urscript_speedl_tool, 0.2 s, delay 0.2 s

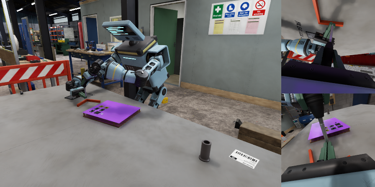R -437 453 1256, 76 24 -60, -62 0 -79, 2. L -428 339 1249, -64 70 32, -45 0 -89, 30. Base. Camera 523, 0 32 95, 100 0 0

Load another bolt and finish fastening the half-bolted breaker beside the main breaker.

speedl(in_tool([0.000, 0.000, 0.000, 0.00, 0.00, 0.00]), a=5) # right
rq_move(219) # right
speedl(in_tool([0.000, 0.000, 0.000, 0.00, 0.00, 0.00]), a=5) # left
rq_move(254) # left
set_base([0.000, 0.000, 0.00])
